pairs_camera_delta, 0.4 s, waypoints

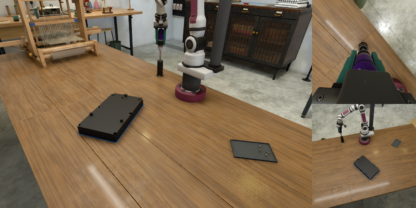R 30 -388 1255, 1 73 69, 100 6 -8, 34. Camera 538, 1 -86 -52

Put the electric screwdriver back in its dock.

position x=-2 y=+46 z=+28 rotation rx=-0.1 ry=-0.2 rz=+0.1 grip=-34
